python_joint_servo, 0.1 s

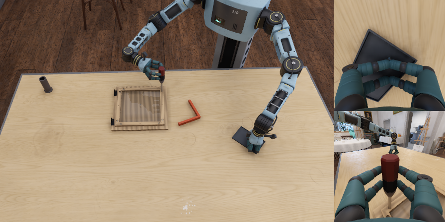R joints 43 37 -36 61 130 -87 -1, 536 -157 928, -6 99 -16, 100 6 0, 25, tips 19 -20 131, 19 22 131, -19 22 131, -19 -20 130. L joints 73 48 -94 51 91 -70 -150, 553 433 755, 0 0 -100, 89 45 0, 0, tips 19 5 108, 19 -5 108, -19 -6 109, -19 6 109. Torso joints 654. Base. Camera 1363 443 1995, -49 -33 -81, -57 82 1
right.servo_j([0.751, 0.642, -0.623, 1.059, 2.263, -1.517, -0.022])
right.gripper.move(0.025)
right.move_thumb(0.019, -0.020, 0.131)
right.move_index(0.019, 0.022, 0.131)
right.move_middle(-0.019, 0.022, 0.131)
right.move_ring(-0.019, -0.020, 0.130)
left.servo_j([1.270, 0.836, -1.632, 0.889, 1.593, -1.224, -2.619])
left.gripper.move(0.000)
left.move_thumb(0.019, 0.005, 0.108)
left.move_index(0.019, -0.005, 0.108)
left.move_middle(-0.019, -0.006, 0.109)
left.move_ring(-0.019, 0.006, 0.109)
torso.move(0.654)
base.move(0.000, 0.000, 0.000)

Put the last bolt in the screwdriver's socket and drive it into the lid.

right.servo_j([0.749, 0.641, -0.625, 1.054, 2.259, -1.516, -0.026])
right.gripper.move(0.010)
right.move_thumb(0.019, 0.005, 0.120)
right.move_index(0.019, -0.018, 0.108)
right.move_middle(-0.019, -0.018, 0.108)
right.move_ring(-0.019, 0.018, 0.109)
left.servo_j([1.285, 0.843, -1.637, 0.898, 1.597, -1.235, -2.618])
left.move_thumb(0.019, 0.003, 0.107)
left.move_index(0.019, -0.002, 0.107)
left.move_middle(-0.019, -0.001, 0.106)
left.move_ring(-0.019, 0.001, 0.106)
